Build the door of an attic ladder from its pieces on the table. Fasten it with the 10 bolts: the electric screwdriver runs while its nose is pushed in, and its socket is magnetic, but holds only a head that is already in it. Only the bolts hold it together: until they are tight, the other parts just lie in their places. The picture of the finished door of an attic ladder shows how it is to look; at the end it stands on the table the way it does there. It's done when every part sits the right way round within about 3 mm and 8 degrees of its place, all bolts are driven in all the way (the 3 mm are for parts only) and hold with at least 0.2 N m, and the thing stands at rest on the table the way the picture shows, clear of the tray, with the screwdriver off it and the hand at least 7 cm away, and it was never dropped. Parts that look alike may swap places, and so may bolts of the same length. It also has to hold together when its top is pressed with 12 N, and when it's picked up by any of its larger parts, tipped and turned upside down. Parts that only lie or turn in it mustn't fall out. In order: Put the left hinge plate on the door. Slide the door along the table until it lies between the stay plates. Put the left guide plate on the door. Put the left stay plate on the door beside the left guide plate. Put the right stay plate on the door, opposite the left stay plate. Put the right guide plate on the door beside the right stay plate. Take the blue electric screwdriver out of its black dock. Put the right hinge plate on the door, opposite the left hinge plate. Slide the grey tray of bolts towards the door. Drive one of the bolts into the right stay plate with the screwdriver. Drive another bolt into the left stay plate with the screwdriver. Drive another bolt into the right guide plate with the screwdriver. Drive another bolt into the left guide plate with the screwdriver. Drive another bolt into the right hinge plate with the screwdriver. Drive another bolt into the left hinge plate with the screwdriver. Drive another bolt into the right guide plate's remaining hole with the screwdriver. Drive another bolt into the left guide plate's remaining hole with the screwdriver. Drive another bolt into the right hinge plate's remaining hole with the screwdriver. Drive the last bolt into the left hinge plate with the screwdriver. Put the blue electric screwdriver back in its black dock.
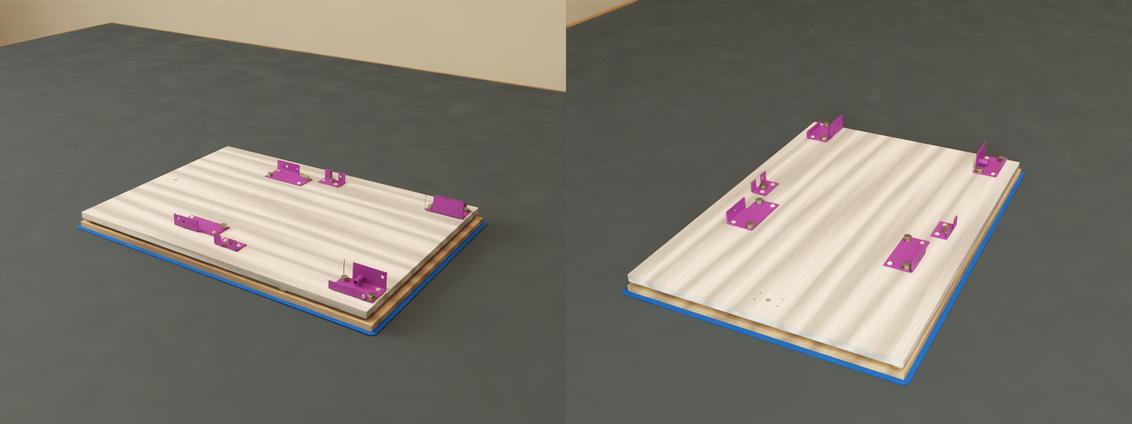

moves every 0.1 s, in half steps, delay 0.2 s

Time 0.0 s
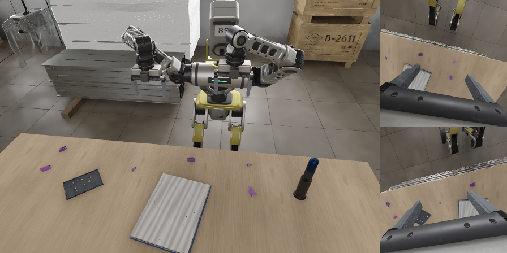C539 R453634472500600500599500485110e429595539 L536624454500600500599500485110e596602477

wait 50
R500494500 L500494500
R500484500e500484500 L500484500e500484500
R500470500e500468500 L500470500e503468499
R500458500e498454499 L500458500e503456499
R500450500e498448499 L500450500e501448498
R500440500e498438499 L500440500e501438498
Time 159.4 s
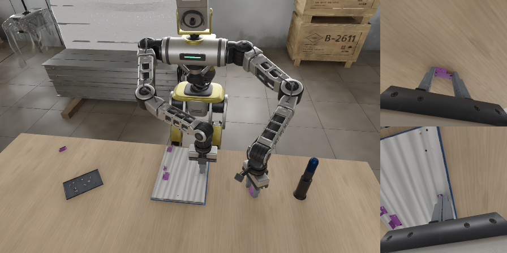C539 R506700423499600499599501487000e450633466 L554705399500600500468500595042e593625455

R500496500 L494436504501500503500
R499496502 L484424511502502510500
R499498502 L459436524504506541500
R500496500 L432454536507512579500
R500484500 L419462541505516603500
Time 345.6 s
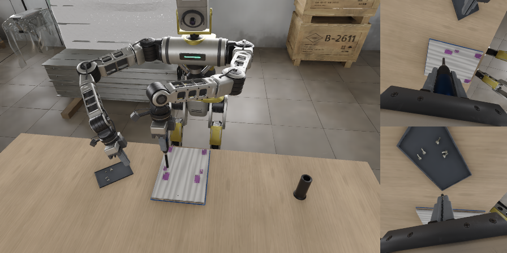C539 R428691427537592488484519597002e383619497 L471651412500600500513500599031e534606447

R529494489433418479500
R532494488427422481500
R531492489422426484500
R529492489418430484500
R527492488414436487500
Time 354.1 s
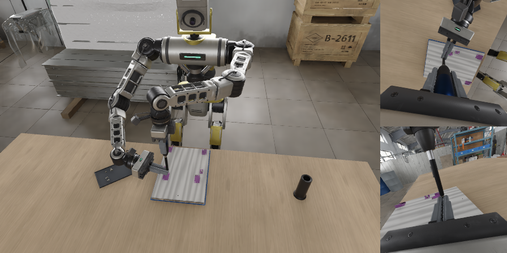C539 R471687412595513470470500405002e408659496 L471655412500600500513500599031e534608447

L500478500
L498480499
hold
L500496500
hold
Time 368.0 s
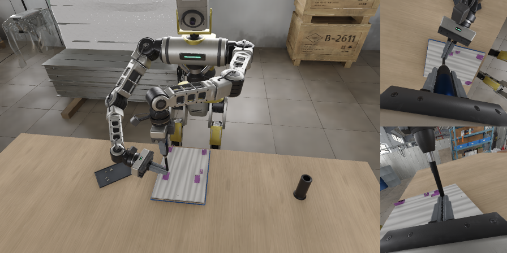C539 R471687412593521470470500405007e406657496 L471655412501600500513500599031e533608447

hold
hold
L500492500
L502486501
L502482501
L503480499
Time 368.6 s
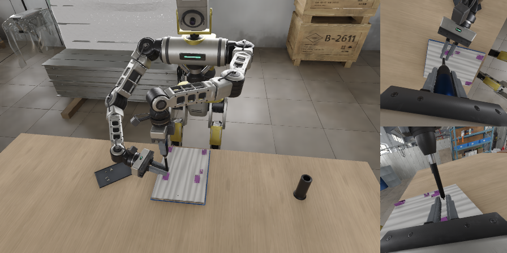C539 R471687412593520471470500405013e406657496 L471655412500600500513500599031e533608447

L503482499
hold
hold
hold
hold
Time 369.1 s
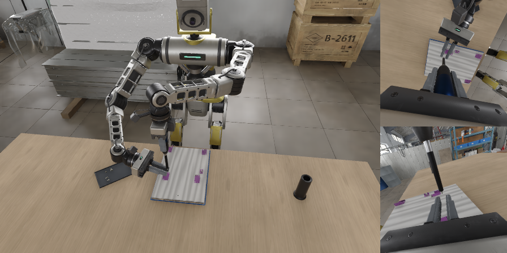C539 R471687412593521470470500405013e406657496 L471651411500600500513500599031e533606447

R500500500
hold
hold
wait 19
R488500503 L508498508
R467500512 L523496523
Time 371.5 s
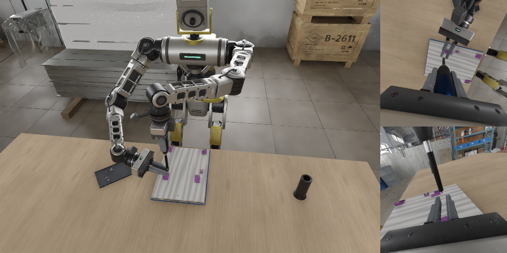C539 R471687412593521470470500405013e406657496 L471652411500600500513500599031e533606447

R440500517500500509500 L543500543
R417504521501498527500 L560504563
R400510515502494551500 L571504572
R391514509504490571500 L574502576e591522496
R384514506505486583500e451408483 L574500576e586508503
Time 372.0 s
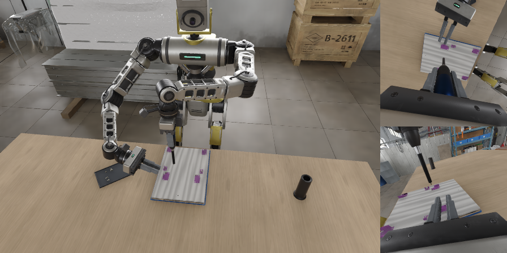C539 R459687415591529471470498405013e399654500 L479652420500600499513501599031e547608444

R377516507508484586500 L571498577e584488508
R372512508510482587500e486424472 L572500579503500499500
R370510509513480586500 L573508582e578502516
R372512508517480582500 L563530567
R382506505517480575500 L538550538
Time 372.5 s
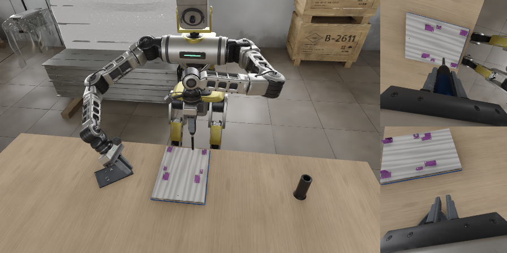C539 R428690417551584484489488401013e388632496 L499652440500600499513501599031e570609445

R408518506515486557500 L518566519
R447528501508492527500 L507554505
R478528501503496508500 L501532503
R495516502 L500512500
hold
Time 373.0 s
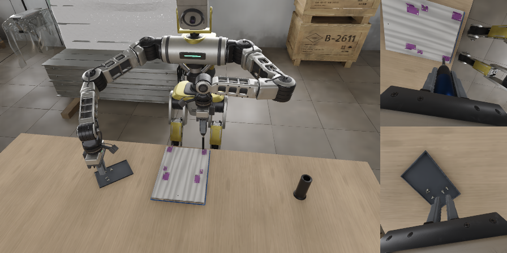C539 R401694419500600500507500400013e391625489 L508665449500600500513500599031e580615448

hold
hold
hold
hold
hold
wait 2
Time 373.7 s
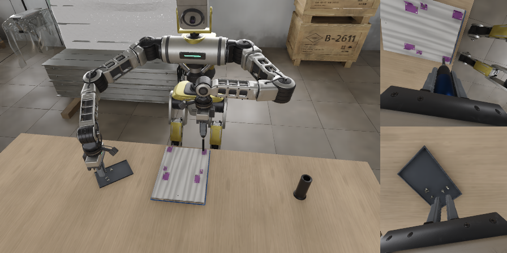C539 R401696419500600500507500400013e392625489 L508667449500600500513500599031e580616448

hold
hold
hold
hold
hold
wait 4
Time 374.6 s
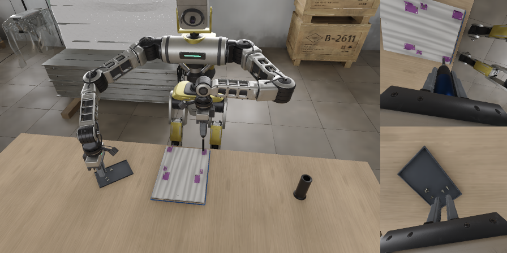C539 R401696419500600500507500400013e392625489 L508667449500600500513500599031e580616448

hold
hold
hold
hold
hold
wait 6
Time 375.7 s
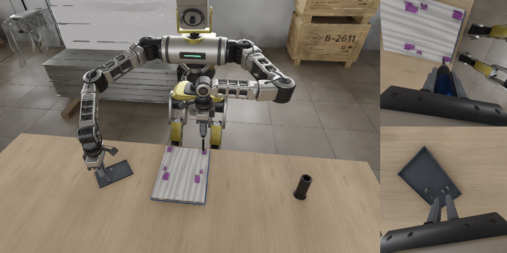C539 R401696419500600500507500400013e392625489 L508667449500600500513500599031e580616448

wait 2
R500492500500504500500 L500502500
R501476503500514500500 L498506499
R501468503500536500500 L498510499
R504480502500568500500 L498510499
R504496502500594500507 L498508499
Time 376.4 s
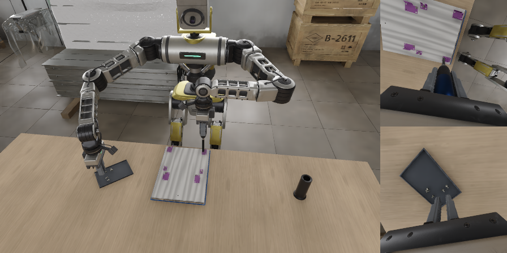C539 R401693419500600500500500400013e391624489 L508668449500600500513500599031e580617448

R504502502500606500500 L498506499
R503502503500608500500 L500506500
R503502503500602500500 L502506501
R504510502500580500500 L502506501
R506524502500546500500 L500508500
